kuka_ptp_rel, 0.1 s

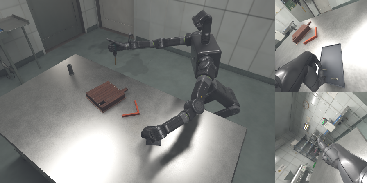R joints 78 16 -56 64 6 -19 143, 788 -8 294, 49 87 6, 87 -50 0, 0, tips 65 95 80, 22 43 70, 5 42 70, -12 39 69, -29 46 72. L joints 53 64 -14 38 87 -97 -94, 434 637 17, -3 5 -100, -54 84 5, 2, tips 17 -34 106, 18 -60 108, 7 -43 75, -10 -40 66, -21 -39 59. Torso joints 191. Base. Camera 476 1313 1059, 4 -73 -68, -100 -7 1

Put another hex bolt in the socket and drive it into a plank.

R: PTP_REL {A1 0.01, A2 -0.02, A3 -0.01, A4 -0.06, A5 0.01, A6 0.04, A7 0.00}
L: PTP_REL {A1 -0.10, A2 -0.26, A3 -0.05, A4 -0.44, A5 -0.11, A6 0.31, A7 -0.40}
L: GRIP(2.3)
